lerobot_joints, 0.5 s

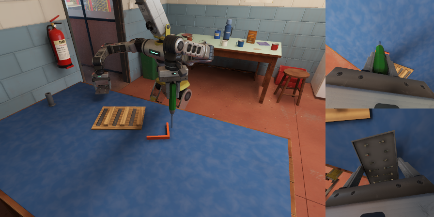R joints 72 59 -77 110 -100 90 -3, 415 -261 94, 0 1 -100, 80 -60 0, 96. L joints 130 56 -115 55 -78 109 49, 466 498 351, 0 1 -100, 80 -60 0, 28. Torso joints 359. Base. Camera 977 959 734, -59 -60 -55, -71 70 -1
{"right_j1.pos": 71.9, "right_j2.pos": 59.3, "right_j3.pos": -77.1, "right_j4.pos": 110.1, "right_j5.pos": -99.6, "right_j6.pos": 90.4, "right_j7.pos": -3.5, "right_grip.pos": 87, "left_j1.pos": 129.5, "left_j2.pos": 55.8, "left_j3.pos": -115.3, "left_j4.pos": 54.6, "left_j5.pos": -77.6, "left_j6.pos": 108.7, "left_j7.pos": 49.0, "left_grip.pos": 25, "t1.pos": 358.7, "forward.pos": 0.0, "left.pos": 0.0, "turn_left.pos": 0.0}

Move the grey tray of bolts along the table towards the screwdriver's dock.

{"right_j1.pos": 67.1, "right_j2.pos": 61.7, "right_j3.pos": -79.7, "right_j4.pos": 108.5, "right_j5.pos": -103.5, "right_j6.pos": 83.6, "right_j7.pos": -22.6, "right_grip.pos": 78, "left_j1.pos": 129.7, "left_j2.pos": 55.9, "left_j3.pos": -115.3, "left_j4.pos": 54.7, "left_j5.pos": -77.6, "left_j6.pos": 108.8, "left_j7.pos": 49.0, "left_grip.pos": 0, "t1.pos": 359.1, "forward.pos": 0.0, "left.pos": 0.0, "turn_left.pos": 0.0}
